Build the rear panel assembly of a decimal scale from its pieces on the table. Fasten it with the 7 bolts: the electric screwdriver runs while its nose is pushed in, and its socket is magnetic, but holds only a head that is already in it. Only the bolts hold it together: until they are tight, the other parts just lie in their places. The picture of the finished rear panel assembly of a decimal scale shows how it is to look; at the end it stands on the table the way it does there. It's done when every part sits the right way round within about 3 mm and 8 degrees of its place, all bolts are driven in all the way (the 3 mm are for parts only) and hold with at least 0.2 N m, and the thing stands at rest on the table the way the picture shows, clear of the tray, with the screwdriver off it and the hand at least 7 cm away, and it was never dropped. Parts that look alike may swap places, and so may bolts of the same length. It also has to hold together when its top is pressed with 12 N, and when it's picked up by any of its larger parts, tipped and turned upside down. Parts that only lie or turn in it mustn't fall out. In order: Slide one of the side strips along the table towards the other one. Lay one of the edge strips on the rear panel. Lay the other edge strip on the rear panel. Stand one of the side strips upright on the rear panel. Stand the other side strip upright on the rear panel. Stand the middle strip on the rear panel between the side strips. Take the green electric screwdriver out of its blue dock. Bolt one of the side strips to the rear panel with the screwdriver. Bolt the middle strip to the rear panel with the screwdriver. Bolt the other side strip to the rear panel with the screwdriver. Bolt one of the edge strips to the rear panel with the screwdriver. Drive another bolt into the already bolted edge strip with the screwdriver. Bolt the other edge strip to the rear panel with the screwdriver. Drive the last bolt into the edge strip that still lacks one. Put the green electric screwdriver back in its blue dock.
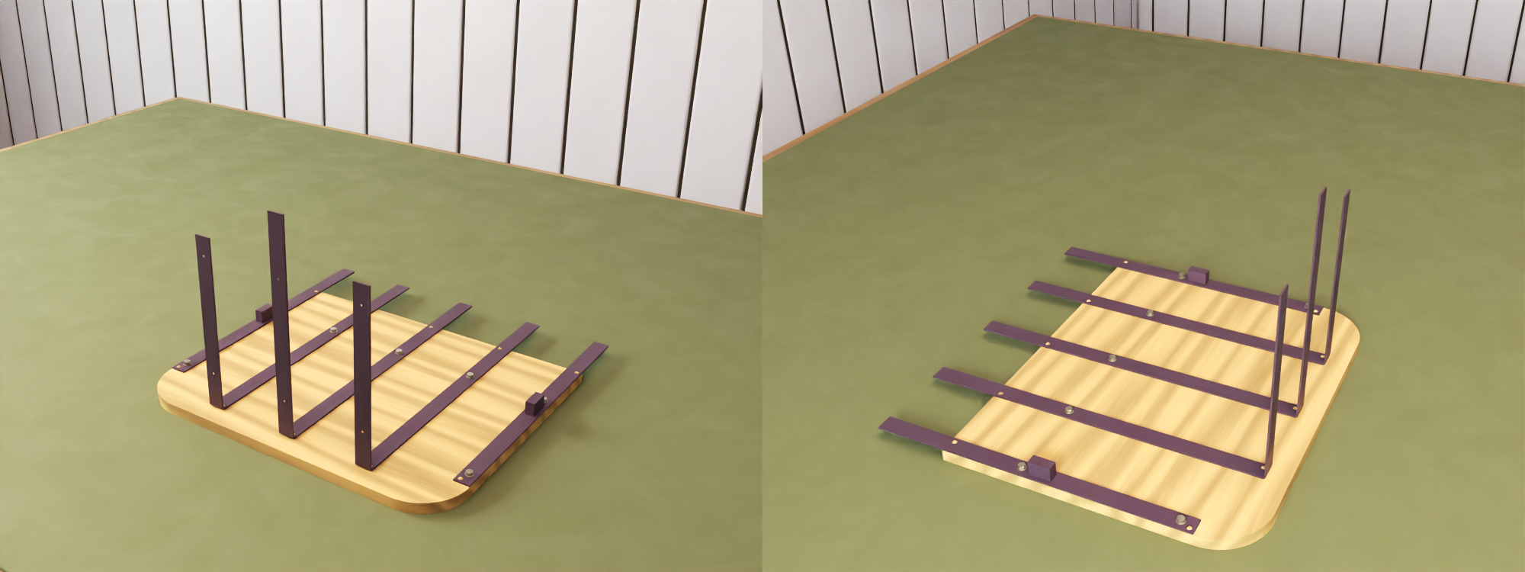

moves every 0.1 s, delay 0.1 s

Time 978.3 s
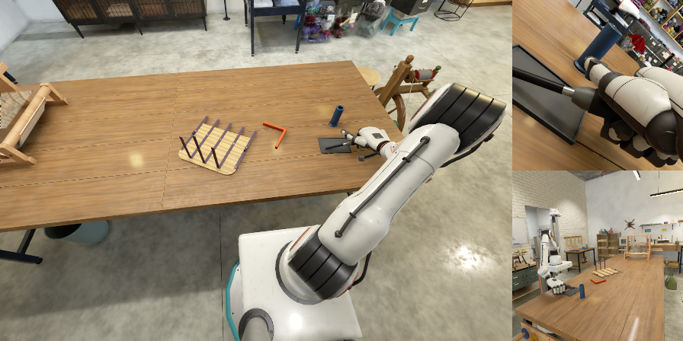C558 R626703407505596529494471596000t592636613i531550589m508553578r483556570l459564574e585568314

hold
hold
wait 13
R500497500
R500492500
R499485500
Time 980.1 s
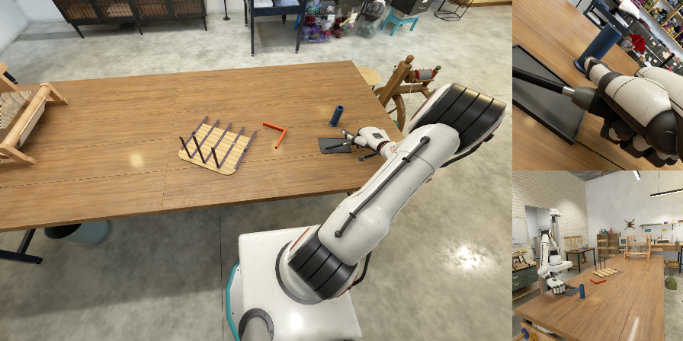C558 R626703407505596529494471596000t592636613i531550589m508553578r483556570l459564574e585567314

R492477502501497500500
R483471506503494500500
R473469511506491499500
R465471515508489498500
R460474516508488498500
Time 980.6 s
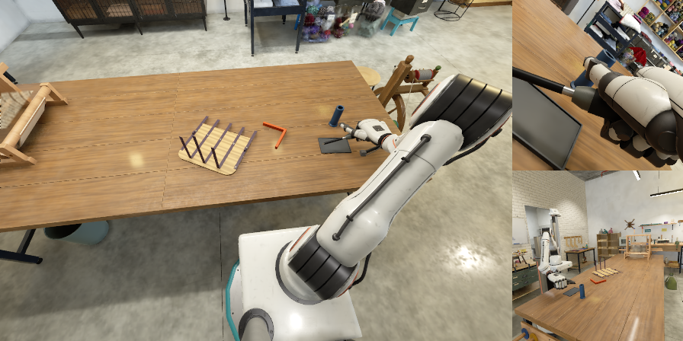C558 R618690412503593536484465592000t592636613i531550589m508553578r483556570l459564574e579560312

R457475516508487498500
R456475515509486498500
R456475514509487498500
R457476513509487499500
R457476512509487499500
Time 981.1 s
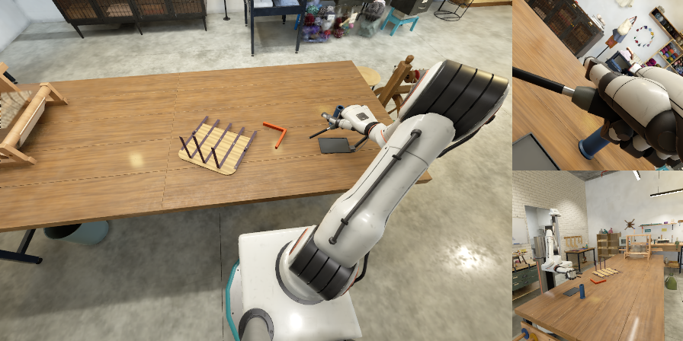C558 R595676421499587550461453579000t592636613i531550589m508553578r483556570l459564574e571556313

R456477511509487499500
R455478511509487498500
R454480510508487498500
R454480509508487499500
R453480508509487499500
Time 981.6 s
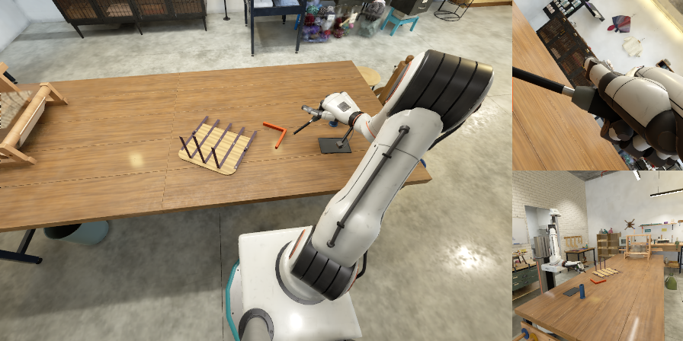C558 R570665429490578562442445560000t592636613i531550589m508553578r483556570l459564574e564553314

R453481507509487499500
R453482506508487499500
R453481506508487498500
R453482506508487498500
R453483506508487499500
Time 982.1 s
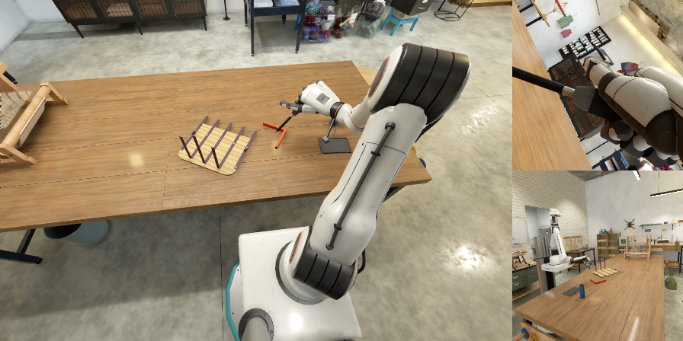C558 R544654433478569569427441535000t592636613i531550589m508553577r483556570l459564574e556552317

R451484505508487499500
R450485504509487498500
R449486502509488498500
R451487501508488499500
R451486500508487499500
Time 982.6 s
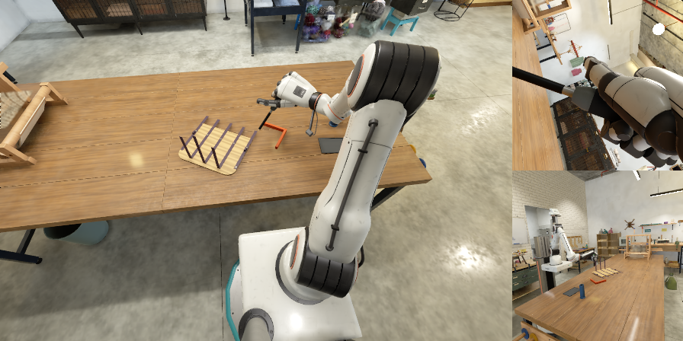C558 R516646436464559573420441508000t592636613i531550589m508553577r483556570l459564574e548552320

R450487499508487498500
R450489497508487498500
R450490496508487498500
R450492496508487498500
R451493496508487498500
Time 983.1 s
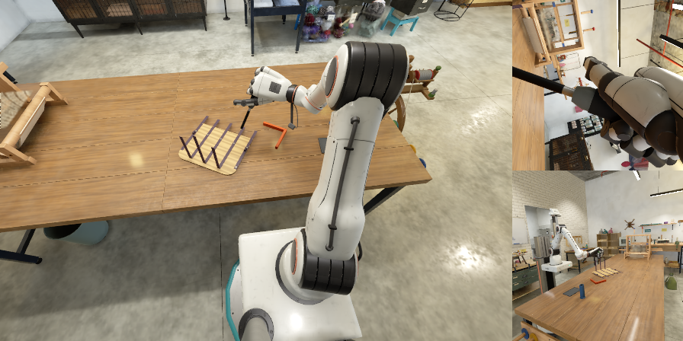C558 R488640436450549571418446480000t592636613i531550589m508553577r483556570l459564574e540554324

R452493494508487498500
R451493493508487498500
R452495492508488498500
R451498491508487498500
R451499490508487498500
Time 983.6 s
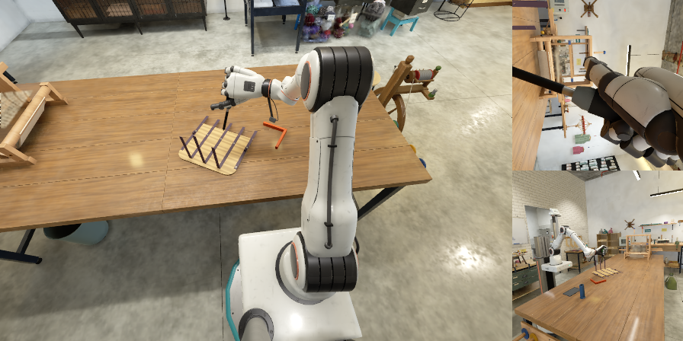C558 R460637433436542565423456453000t592636613i531550589m508553577r483556570l459564574e530559329

R451500490508487498500
R452500489508487498500
R452502488508487497500
R452504486509487497500
R453506485509487497500
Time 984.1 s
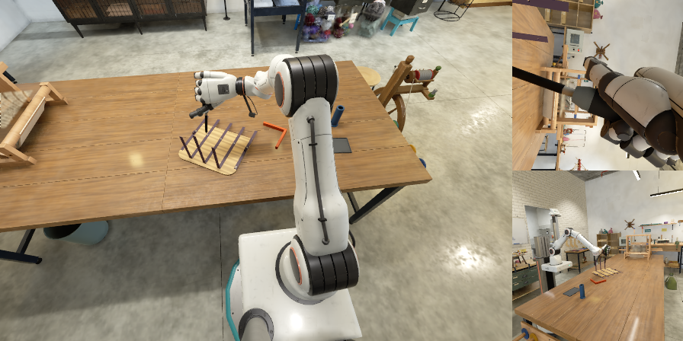C558 R433638427424536554436469430000t592636613i531550589m508553577r483556570l459564574e519566334

R454507485508487498500
R454508485508487498500
R455511484508487497500
R454514482508487497500
R459518484508488497500
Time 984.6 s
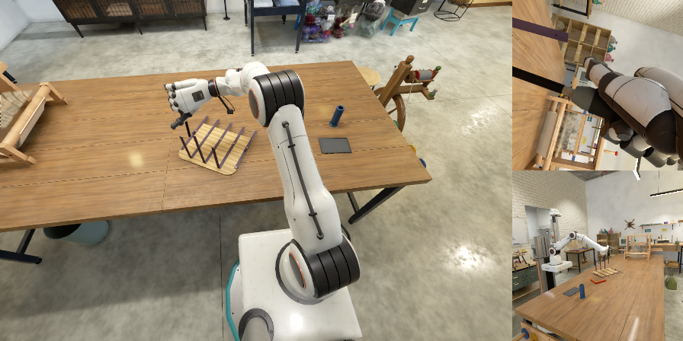C558 R406644418414532539455485412000t592636613i531550589m508553578r483556570l459564574e506578338

R465521486507490498500
R480523490504494499500
R494523495501498499500
R502517499
R502510500
